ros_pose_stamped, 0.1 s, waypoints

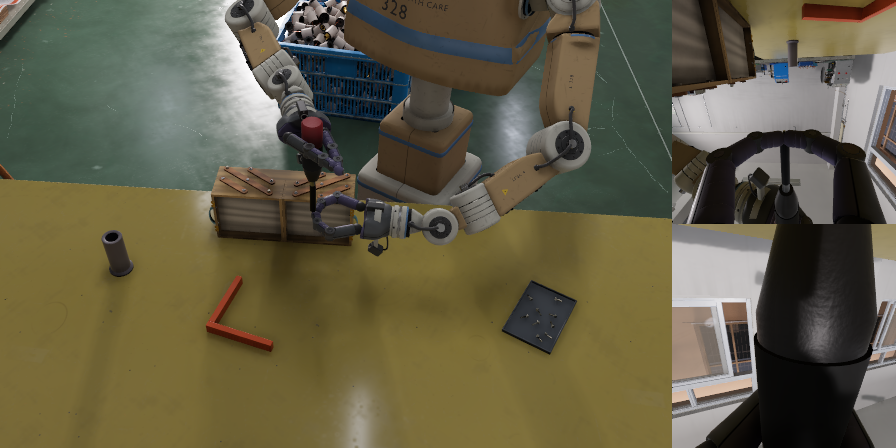R 617 99 1105, 67 74 2, -74 67 1, 0, tips 0 24 143, 0 31 158. L 564 46 936, 44 -90 0, 90 44 0, 0, tips 0 7 130, 0 -7 130. Base. Camera 1282 576 1781, -60 -39 -70, -56 83 1
right_pose: {position: {x: 0.6167, y: 0.0988, z: 1.1052}, orientation: {x: -0.277, y: 0.641, z: 0.294, w: 0.653}}
right_gripper: {position: 0.0000}
right_thumb: {thumb_x: 0.0000, thumb_y: 0.0240, thumb_z: 0.1425}
right_index: {index_x: 0.0000, index_y: 0.0308, index_z: 0.1576}
left_pose: {position: {x: 0.5643, y: 0.0463, z: 0.9363}, orientation: {x: 0.374, y: 0.601, z: -0.375, w: 0.598}}
left_gripper: {position: 0.0000}
left_thumb: {thumb_x: 0.0000, thumb_y: 0.0070, thumb_z: 0.1299}
left_index: {index_x: 0.0000, index_y: -0.0067, index_z: 0.1304}
base: {forward: 0.0000, left: 0.0000, turn_left: 0.000}

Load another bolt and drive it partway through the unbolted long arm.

right_pose: {position: {x: 0.6180, y: 0.0967, z: 1.1054}, orientation: {x: -0.263, y: 0.647, z: 0.279, w: 0.658}}
right_thumb: {thumb_x: 0.0050, thumb_y: 0.0600, thumb_z: 0.1045}
right_index: {index_x: -0.0040, index_y: -0.0303, index_z: 0.1356}
left_pose: {position: {x: 0.5643, y: 0.0464, z: 0.9363}, orientation: {x: 0.375, y: 0.602, z: -0.375, w: 0.598}}
left_gripper: {position: 0.0006}
left_thumb: {thumb_x: 0.0000, thumb_y: 0.0059, thumb_z: 0.1292}
left_index: {index_x: 0.0000, index_y: -0.0035, index_z: 0.1283}
base: {forward: 0.0000, left: 0.0001, turn_left: 0.000}
